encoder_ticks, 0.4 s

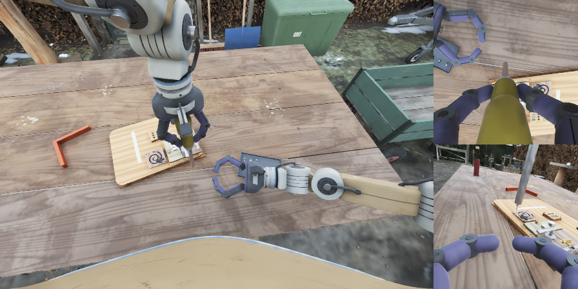R joints 36 37 -84 96 -4 20 118, 309 11 93, 12 98 -14, 98 -10 14, 13, tips 0 -15 130, 0 14 131. L joints 122 3 -106 103 -68 28 119, 330 67 246, -3 0 -100, -32 95 1, 22, tips 0 19 145, 0 -19 146. Torso joints 501. Base. Head 0 57. Camera 90 -2 597, 54 0 -84, 0 -100 0
2453,2470,1091,3139,1998,2279,3386,13,0,-15,130,0,14,131,3434,2079,839,3215,1270,2369,3406,22,0,19,145,0,-19,146,501,0,0,2048,2047,2696

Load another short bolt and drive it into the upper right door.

2683,2488,1000,3180,1799,2175,3305,13,0,-15,130,0,14,131,3432,2131,705,3108,1307,2389,3081,7,0,-10,131,0,23,119,501,0,0,2048,2047,2696
